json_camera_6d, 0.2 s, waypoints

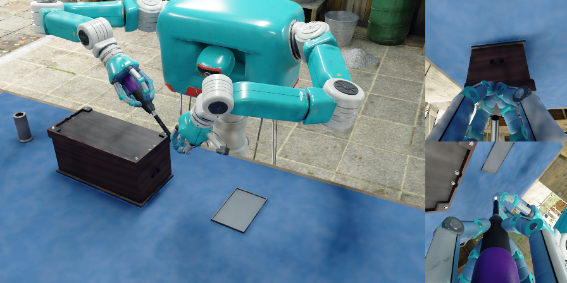R -173 -105 1145, 59 80 -8, 40 -37 -84, 22, tips 0 -18 122, 18 0 122, 0 18 122, -17 0 122. L -78 14 1129, -42 53 74, 4 83 -56, 0, tips 0 5 124, 6 0 124, 0 -5 124, -6 0 124. Base. Camera 837, 0 -83 -56
{"right": {"position": [-0.173, -0.105, 1.145], "rotation": [0.699, -0.465, 0.543, 0.400, -0.374, -0.837], "gripper": 0.022, "thumb": [0.000, -0.018, 0.122], "index": [0.018, 0.000, 0.122], "middle": [0.000, 0.018, 0.122], "ring": [-0.017, 0.000, 0.122]}, "left": {"position": [-0.078, 0.014, 1.129], "rotation": [0.908, 0.203, 0.367, 0.043, 0.825, -0.563], "gripper": 0.000, "thumb": [0.000, 0.005, 0.124], "index": [0.006, 0.000, 0.124], "middle": [0.000, -0.005, 0.124], "ring": [-0.006, 0.000, 0.124]}, "base": [0.000, 0.000, 0.000]}

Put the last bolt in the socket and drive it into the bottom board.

{"right": {"position": [-0.177, -0.107, 1.149], "rotation": [0.697, -0.472, 0.540, 0.379, -0.396, -0.836], "gripper": 0.007, "thumb": [-0.001, 0.005, 0.107], "index": [-0.013, -0.003, 0.100], "middle": [-0.005, -0.015, 0.098], "ring": [0.018, -0.002, 0.095]}, "left": {"position": [-0.078, 0.014, 1.129], "rotation": [0.908, 0.203, 0.367, 0.043, 0.825, -0.563], "gripper": 0.000, "thumb": [0.000, -0.013, 0.112], "index": [-0.018, 0.000, 0.107], "middle": [0.000, 0.018, 0.107], "ring": [0.017, 0.000, 0.108]}, "base": [0.000, 0.000, 0.000]}
